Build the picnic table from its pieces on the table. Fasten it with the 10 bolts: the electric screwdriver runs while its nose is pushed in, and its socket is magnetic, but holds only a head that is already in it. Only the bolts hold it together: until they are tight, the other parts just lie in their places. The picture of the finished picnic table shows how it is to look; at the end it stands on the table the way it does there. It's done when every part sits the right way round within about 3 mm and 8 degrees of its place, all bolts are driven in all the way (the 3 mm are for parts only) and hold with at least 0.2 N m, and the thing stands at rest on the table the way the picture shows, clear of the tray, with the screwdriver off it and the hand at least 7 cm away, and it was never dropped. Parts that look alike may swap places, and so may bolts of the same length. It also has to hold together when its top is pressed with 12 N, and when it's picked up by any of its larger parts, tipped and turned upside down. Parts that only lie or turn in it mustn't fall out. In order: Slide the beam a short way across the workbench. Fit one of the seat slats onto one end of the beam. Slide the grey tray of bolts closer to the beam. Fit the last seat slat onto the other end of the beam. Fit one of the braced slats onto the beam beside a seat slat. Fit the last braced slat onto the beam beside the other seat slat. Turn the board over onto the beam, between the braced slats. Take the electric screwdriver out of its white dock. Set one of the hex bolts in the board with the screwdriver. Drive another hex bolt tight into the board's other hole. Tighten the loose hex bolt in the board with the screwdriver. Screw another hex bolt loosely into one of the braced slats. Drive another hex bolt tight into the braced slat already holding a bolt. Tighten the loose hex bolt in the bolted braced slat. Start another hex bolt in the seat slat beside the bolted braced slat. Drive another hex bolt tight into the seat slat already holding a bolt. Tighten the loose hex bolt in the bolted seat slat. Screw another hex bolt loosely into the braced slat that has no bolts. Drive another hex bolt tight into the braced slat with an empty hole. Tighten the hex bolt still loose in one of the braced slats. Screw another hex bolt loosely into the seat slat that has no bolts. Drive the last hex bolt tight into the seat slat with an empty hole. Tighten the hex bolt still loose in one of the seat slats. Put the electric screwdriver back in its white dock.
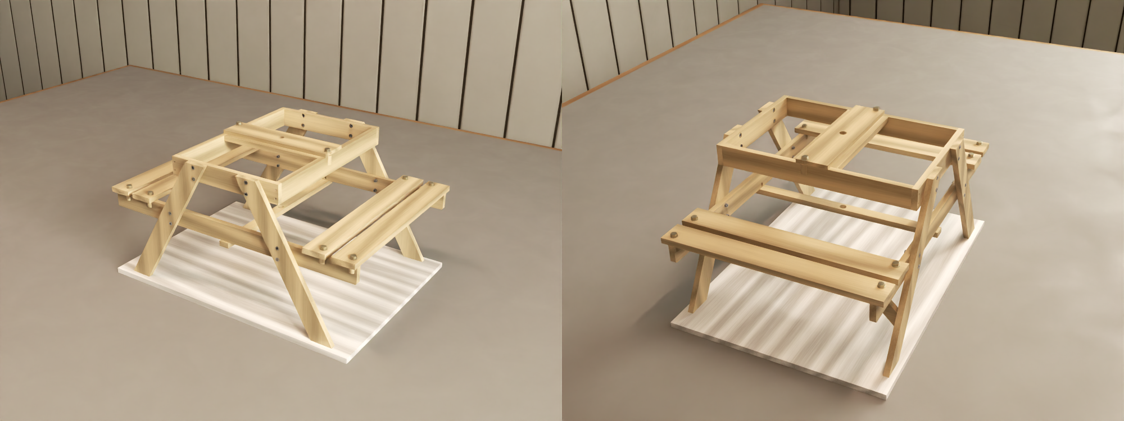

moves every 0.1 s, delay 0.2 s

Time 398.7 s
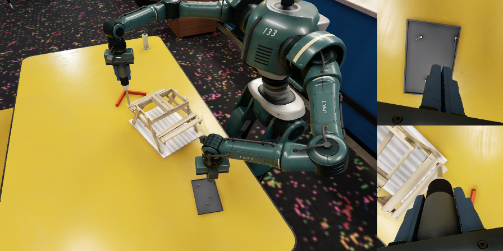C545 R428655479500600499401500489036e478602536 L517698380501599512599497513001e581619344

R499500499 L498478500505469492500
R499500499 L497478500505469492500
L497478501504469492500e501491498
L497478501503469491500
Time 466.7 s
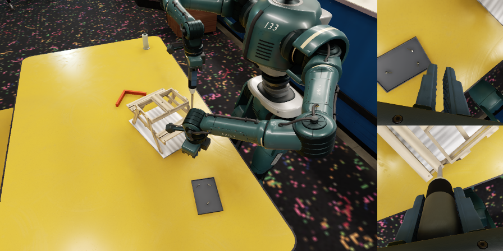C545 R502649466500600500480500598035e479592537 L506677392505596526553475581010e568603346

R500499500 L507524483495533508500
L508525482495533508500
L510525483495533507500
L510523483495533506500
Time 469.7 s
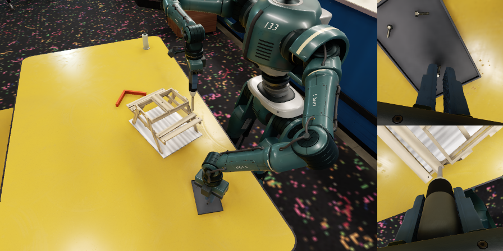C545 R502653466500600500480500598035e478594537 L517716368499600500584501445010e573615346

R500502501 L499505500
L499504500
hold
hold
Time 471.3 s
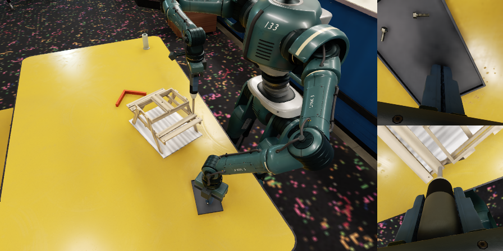C545 R503655465500600500480500598035e478596535 L517720369499600499584501446001e571617347

L500497500500499500500
R501501499 L500487501501496500500
R500503500 L499476501502491500500
R500503500 L498472503503481499500
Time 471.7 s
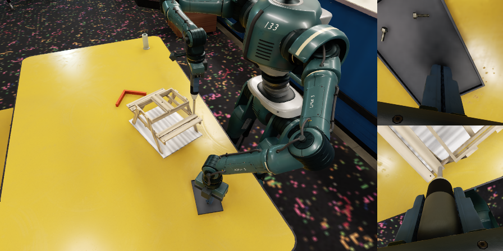C545 R504656464500600500480500598035e478596534 L517719369499600499585501447001e571617347

R499503500 L498472504504472498500
R499504499 L498474504505468497500e506489496
R499505499 L498475504506467496500
L497475505506467495500
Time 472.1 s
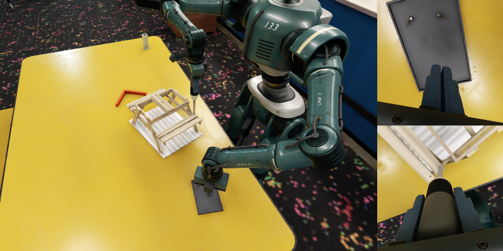C545 R504657464500600500480500598035e478597534 L517707370499600504597501477001e575613345

R500503500 L497475505505467495500
R501503500 L497476504505467494500
L498476503505467494500
R500503501 L498475503505467493500e504490498
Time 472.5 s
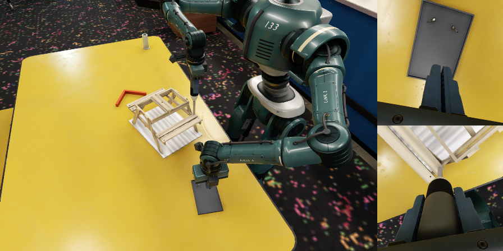C545 R504657464500600500480500598035e478597534 L516696372502599513596495526001e578609344

L498475504505467492500
R499503502 L498476504504468491500
L497476505504468491500
R499502501 L496475505504468490500
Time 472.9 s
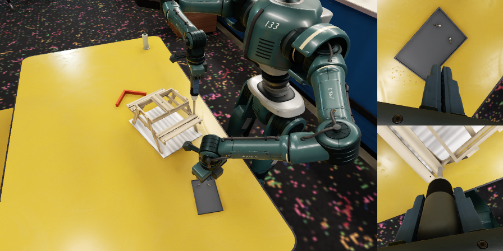C545 R504657464500600499480501598035e478597534 L515684374504597522566481572001e581605343

R499502500 L497475504505468489500
L497475504504468489500e501490499
R500502500 L497475504504468488500
L497475505504469487500
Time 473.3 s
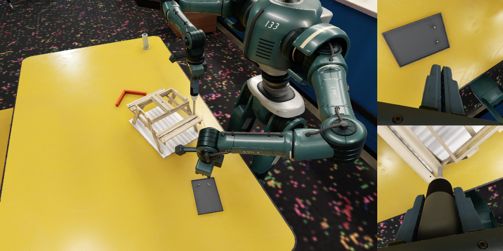C545 R504657464500600499480501598035e478597534 L514673376506595531521469592001e581601342

L497475504504469487500
L497475504503469486500
L496474504503470485500
L496474505504470485500e497489501
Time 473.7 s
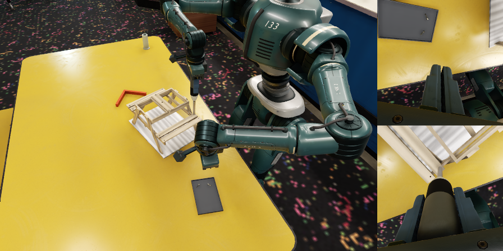C545 R504657464500600499480501598035e478597534 L513663378507592539477464590001e581599342

L497475504504470484500
L497476504503471483500
L497476505503471483500
L497475505503472483500
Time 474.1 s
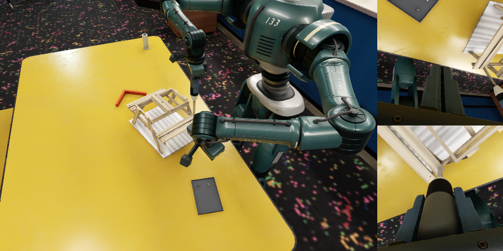C545 R504657464500600499480501598035e478595534 L512652380509588547432470567001e581595342

L498477504503474483500
L498481504502478485500e498491502
L498485503502483488500
L498487502501487491500
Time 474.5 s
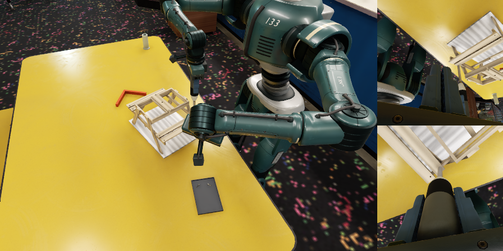C545 R504657464500600499480500598035e478596534 L510641382509583555406489533001e580592342

L499490501501490493500
L500496501
hold
hold
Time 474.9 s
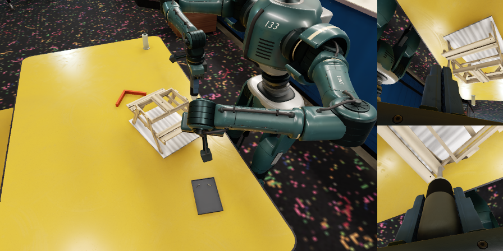C545 R504657464500600499480501598035e478597534 L510636383509581558401500515001e579590343

hold
R500502500
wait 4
R500501500
R499499500
R499498504497500500500
R498499510493500499500
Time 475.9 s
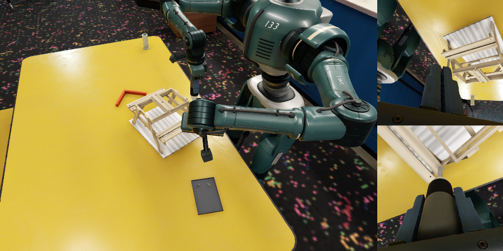C545 R504657464500600500480500598035e478597534 L510636383509581558401500516001e579590343

R497500515489500498500
R497501518486500497500
R497503519485500497500
R497504518486500498500
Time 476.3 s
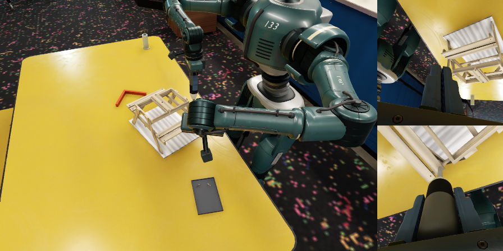C545 R503658470503599483480517597035e482600551 L510636383509581558401500516001e579590343

R497504516487500498500
R498504513489500498500
R499502508494500499500
R500500504
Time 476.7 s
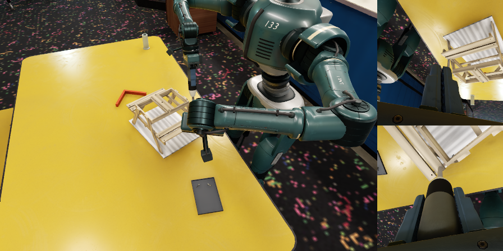C545 R501660477507593463481537591035e493603571 L510636383509581558401500516001e579590343

R499496502500500500500
R499491504
R499483504499500500500
R498475502498500501500 L500500500
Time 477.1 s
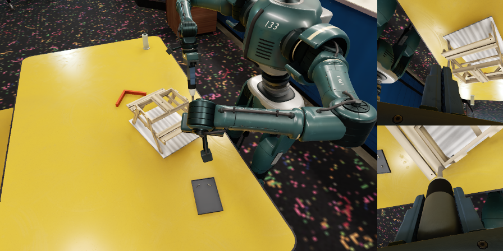C545 R501659479507592462481539590035e495603573 L510636383509581558401500516001e579590343

R497468495496501502500
R497464486494501503500
R497462481492501504500 L497500506
R496462480492501504500e495486493 L491500516
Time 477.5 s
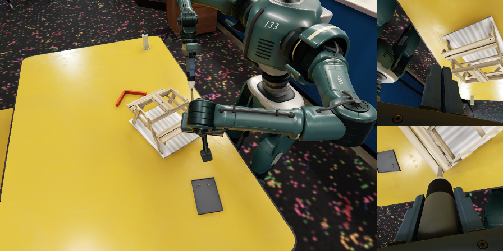C545 R500646477504590457481543588035e496598575 L510636383509581558401500516001e579590343

R495462481492501504500 L485499527e481496506
R494462481492501504500 L480497536
R495462481492501504500 L478497541
R495462481491501504500 L477500542
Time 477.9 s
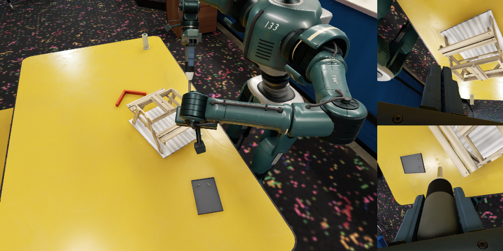C545 R499631469499585448479551584035e494594572 L505636391510581558401501516001e575589344

R495461480491501504500 L477500541e469495516
R495462479492501504500 L478499541
R495464480492501503500e494486488 L483496537
R496467483493501503500 L489493531
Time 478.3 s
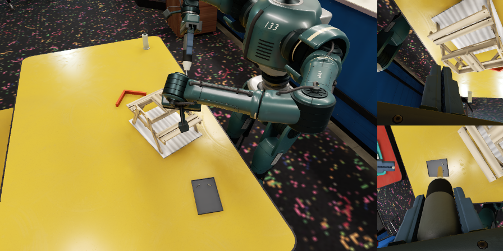C545 R496613460493577437477560576035e490588566 L493636412510581558401501516001e558587352

R497475487495501503500 L495492522
R498483491496501502500 L499492513
R500491495497500501500 L501494506
R500496498
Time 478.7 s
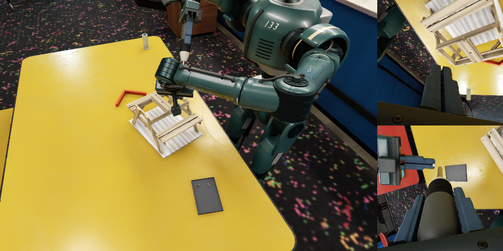C545 R495603454489572432476565572035e488584562 L490633421509581558401500516001e553585355

hold
hold
hold
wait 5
L500499501
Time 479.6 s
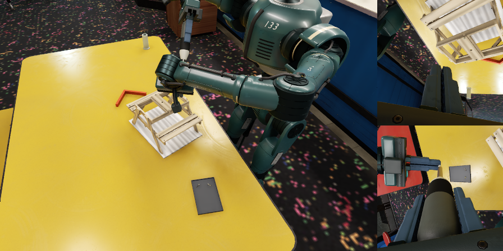C545 R495602453489571430476566571035e488583561 L490632422509581558401500516001e552584356

L501497504
L502494506
L501494506
L500495504
L501496503
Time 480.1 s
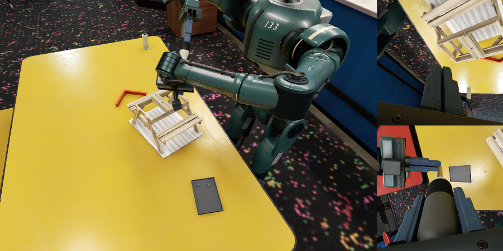C545 R495602453489571430476566571035e488583561 L491630424509581558401500516001e552584356

R500499500500498502500 L501497502
R500499500501491509500 L501497502
R500499501502483517500 L501497502
R500499501503478522500 L501498503
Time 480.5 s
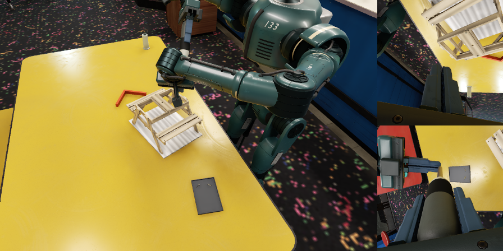C545 R495601453489571430468564570035e488584561 L491629425509581558401500516001e552583356

R500500500504475524500 L501499502
R500500500504474526500 L501500502
R501501500504474525500 L500500501
R501500500504477523500e500499499 L498499501
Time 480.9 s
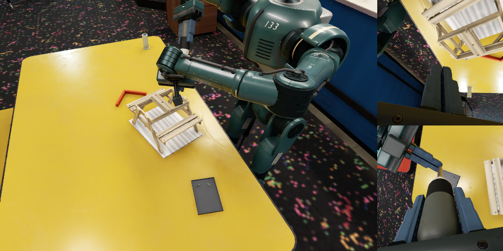C545 R494601453489571430431546556035e488585562 L491628426509581558401500516001e552583356

R500500499503483517500 L498498500
R500500499500498502500 L500497500
R500500500498513487500 L501498499
R501501500497522478500 L502498500
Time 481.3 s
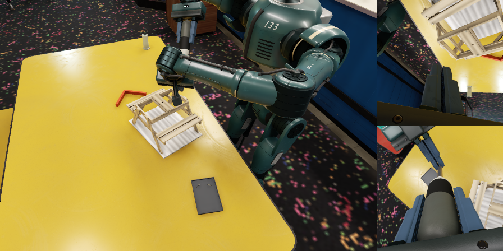C545 R494601453489570430410522536035e488585562 L491628425509581558401500516001e551583357

R500501500496526475500 L502499501
R500501500496527474500 L501500502
R500501500497526475500e501495499 L500501502
R500501500497524477500 L499500502
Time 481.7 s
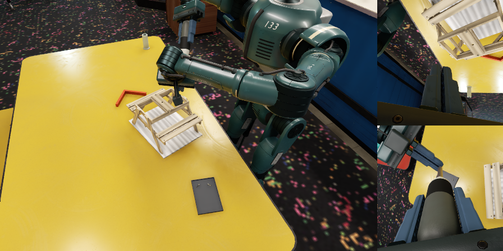C545 R495601453489570429435549558035e488585562 L491628426509581558401500516001e552583356

R500500500497520481500
R500499500498511490500
L501499499
hold
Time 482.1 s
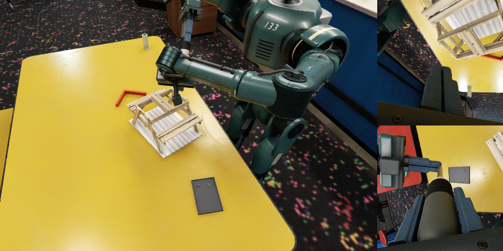C545 R495601454489570430475566571035e488584562 L491628426509581558401500516001e551583357

R500500500500500500500
hold
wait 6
R500499500502495505500
R500500501503486514500
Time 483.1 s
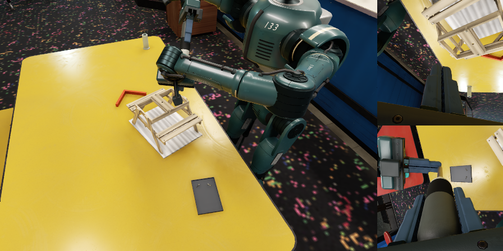C545 R495602453489570430475567570035e488584562 L491628426509581558401500516001e552583357

R500500501504478522500
R500500501505474527500
R500499500504478523500e500497499
R500499500502489511500
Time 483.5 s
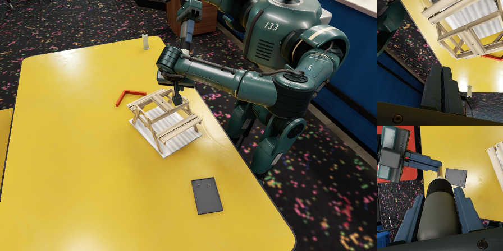C545 R495602453489570429451558565035e488585562 L491628426509581558401500516001e552583357

R500499501501498503500
hold
hold
R500499500
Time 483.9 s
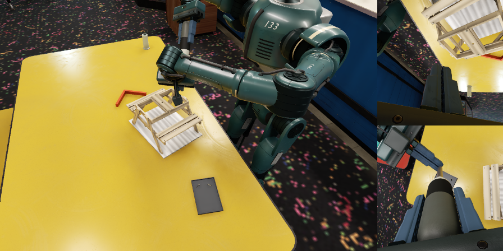C545 R495601453489570430428543554035e488584562 L491628426509581558401500516001e552583357

hold
hold
hold
hold
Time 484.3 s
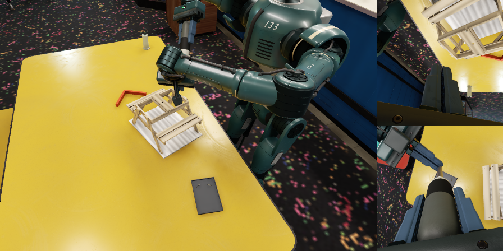C545 R495601453489570430428543555035e488584562 L491628426509581558401500516001e552583357

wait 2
L500500500500500500514
L500500500500500500508
hold
R499499502501502498500 L500507495
R496500504504505494500 L500517486499501501500
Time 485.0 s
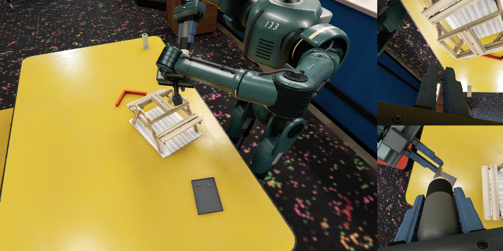C545 R495602453488571430428543555035e488584562 L491628426509581558401500516009e552583357

R489508499507510490500 L502530480496505504500
R483520490511515485500 L506542478493509507500e507510494
R479528485513520483500 L510550478491512509505
R478530484514522484500e487495464 L512551477489513509500
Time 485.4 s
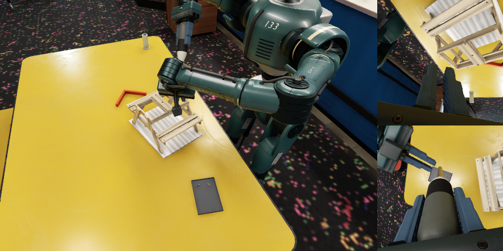C545 R491604453489577438440545566035e487583559 L492638420509583554402497521009e553586355

R478531484514522485500 L513551478489514509500
R478533484514523486500 L513551479489514508500
R477536483515524488500 L512551478489514507505
R476537482515525490500 L511549477490514507505e503512498
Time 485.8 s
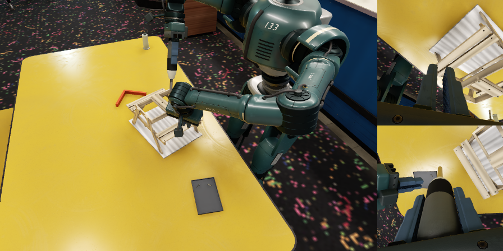C545 R482618446494591459477538589035e481582543 L497660410507592539409489541009e556591352

R477538481515525492500e497503452 L511549478490515506500
R479538482516525493500 L512548479489515506497
R482534484514522495500 L512548480488515505500
R485533487511518497500 L513550479489515504500
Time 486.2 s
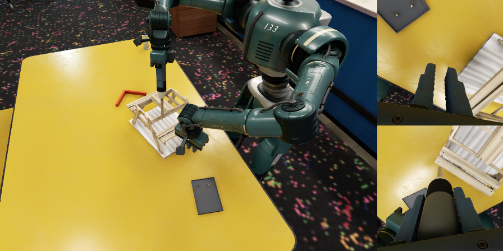C545 R472634438497599484516516597035e479584523 L502682401505597523422490561011e558597351

R489525491507512499500 L512544480490514504500
R495517495 L511537482491511503500
R499508498501501500500 L508528487493508502500
L505519491495506501500
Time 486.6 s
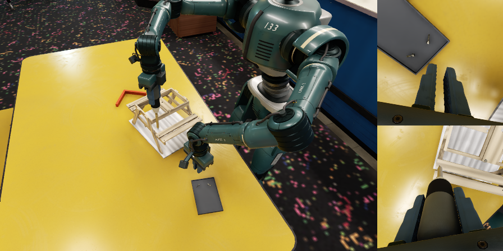C545 R466648432499600500539500592035e480589506 L508704391502600505439497579011e557606352

L503510495497504501500
L501504498
hold
hold
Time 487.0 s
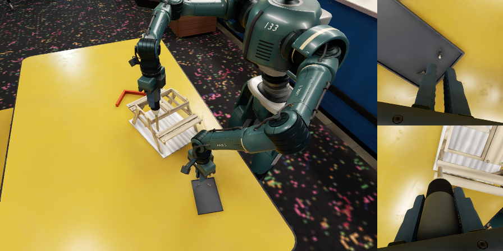C545 R466649432500600500539500592035e480590505 L510710388501600500444501583011e556608353

R500499500
hold
hold
hold
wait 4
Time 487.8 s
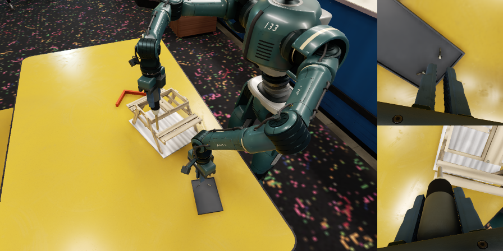C545 R466649432500600500539500592035e480590505 L510710388501600500444501583011e556608353

R501503499 L501504499500501500500
R503510498 L501512498500503500500
R504513497 L501518499500504500500
R503510498 L501518499500503500500
R500506499 L501513500
R499504500 L500508500
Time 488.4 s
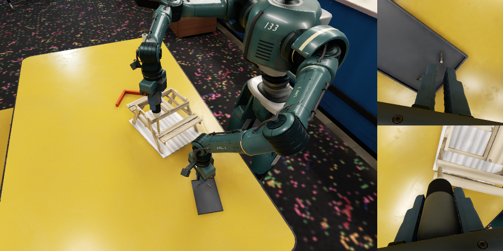C545 R467653432500600500539500592035e480592504 L510714388501600500447501585011e555611354

R500503500 L499505500
L499504500
L500503500
hold
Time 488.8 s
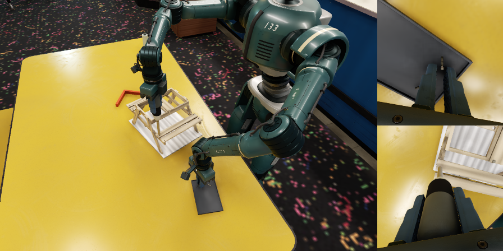C545 R467656431500600500539500592035e480593504 L510719388501600500448501585011e555614355

hold
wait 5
L501500500500501500489
R500500499
R501502499e500498499 L500501500500500500500
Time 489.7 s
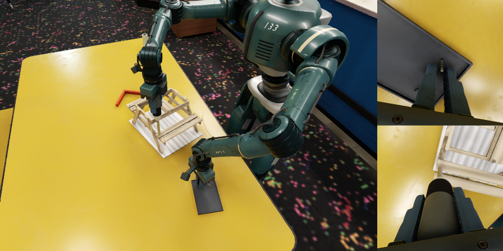C545 R467656431500600500539500592035e480593504 L510720388501600500448501586007e555614355

R501503500 Le500501501
R500503500e500500500
R500504500
R499505500 L501500500
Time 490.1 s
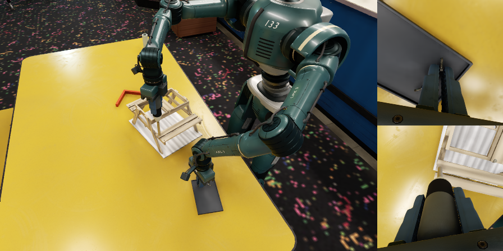C545 R468657431499600500539500592035e480593504 L510720388501600500448501586006e554614355

R500505500 L504500502
L506500502500500500514
R501504500 L505500502500500500506
R501504501
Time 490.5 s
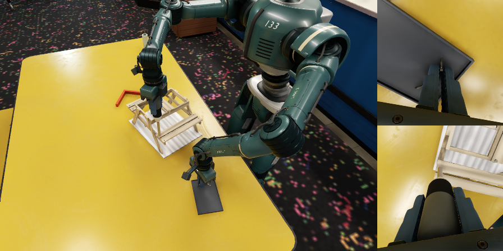C545 R468657431500600500539500592035e480594503 L511720388501600500448501586006e555614355

L500500500
R501504501 L498500499
L495500497
R500504501 L493500496
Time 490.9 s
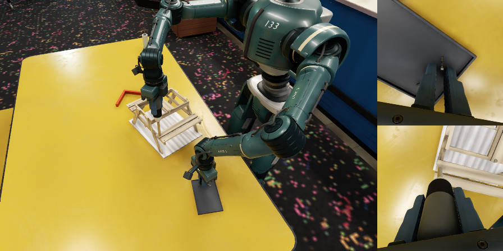C545 R468657431499600500539500592035e480594504 L512720389501600500448501585012e556614355

R499504501 L492500495
R499504500 L492500495
L493501496
R500504500 L495502497
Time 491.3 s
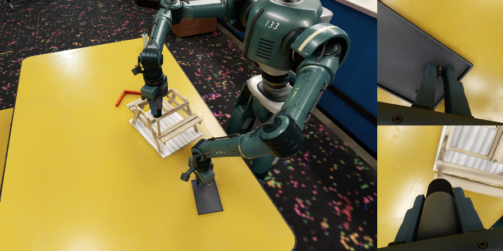C545 R468657431500600500539500592035e480594504 L509719386501600500448501585012e555614355

L497501499
hold
hold
hold
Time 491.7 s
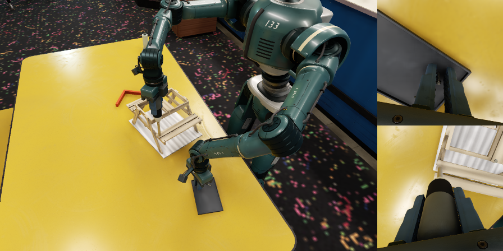C545 R468657431500600500539500592035e480594503 L508720386501600500448501585012e554615356

hold
hold
hold
hold
